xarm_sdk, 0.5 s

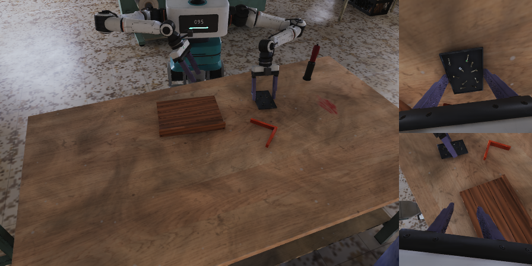R 400 -37 908, 21 46 -86, 91 -41 0, 62. L 439 319 782, 37 1 -93, -5 100 0, 96. Base. Camera 1592 -124 1693, -71 6 -70, 9 100 0
right.set_servo_cartesian([399.5, -36.9, 908.0, -179.7, -30.5, 65.6])
right.set_gripper_position(413)
left.set_servo_cartesian([439.4, 318.7, 782.5, -179.7, 22.0, -177.3])
left.set_gripper_position(636)
base.move(0.0, 0.0, 0.0)

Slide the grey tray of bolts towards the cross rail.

right.set_servo_cartesian([399.1, -37.2, 908.3, -179.8, -30.6, 65.6])
left.set_servo_cartesian([425.3, 265.3, 786.0, -179.6, 22.3, -177.4])
left.set_gripper_position(569)
